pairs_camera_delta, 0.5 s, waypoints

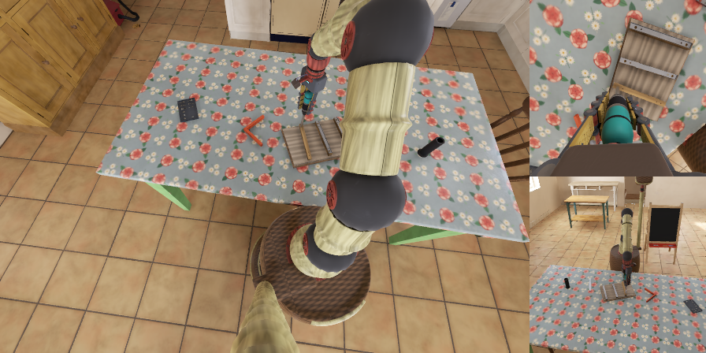R 181 -303 897, 1 39 92, 54 77 -33, 34. Base. Camera 1632, 0 -40 -92

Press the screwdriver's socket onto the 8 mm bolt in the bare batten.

position x=+0 y=+0 z=-1 grip=-34 | base forward=+0 left=+0 turn_left=+0.0
